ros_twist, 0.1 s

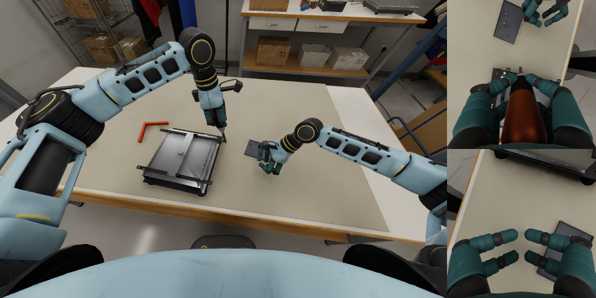R 417 -152 81, -4 47 -88, 99 10 1, 8, tips 19 -12 109, 19 12 109, -19 12 109, -19 -12 109. L 488 14 252, -3 -20 -98, -100 1 3, 11, tips 19 14 130, 19 -13 130, -19 -5 129, -19 5 129. Base. Head 0 55. Camera 126 -1 610, 57 0 -82, 0 -100 0

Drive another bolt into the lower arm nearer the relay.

right_twist: {linear: {x: 0.126, y: 0.005, z: -0.019}, angular: {x: -0.40, y: -0.17, z: 1.57}}
right_gripper: {position: 0.008}
right_thumb: {thumb_x: 0.000, thumb_y: 0.000, thumb_z: 0.000}
right_index: {index_x: 0.000, index_y: 0.000, index_z: 0.000}
right_middle: {middle_x: 0.000, middle_y: 0.000, middle_z: 0.000}
right_ring: {ring_x: 0.000, ring_y: 0.000, ring_z: 0.000}
left_twist: {linear: {x: 0.117, y: 0.063, z: -0.013}, angular: {x: 0.35, y: -0.01, z: -0.01}}
left_gripper: {position: 0.000}
left_thumb: {thumb_x: 0.000, thumb_y: 0.000, thumb_z: 0.000}
left_index: {index_x: 0.000, index_y: 0.000, index_z: 0.000}
left_middle: {middle_x: 0.000, middle_y: 0.000, middle_z: 0.000}
left_ring: {ring_x: 0.000, ring_y: 0.000, ring_z: 0.000}
cmd_vel: {linear: {x: 0.000, y: 0.000}, angular: {z: 0.00}}
head: {pan: 0.00, tilt: 0.00}
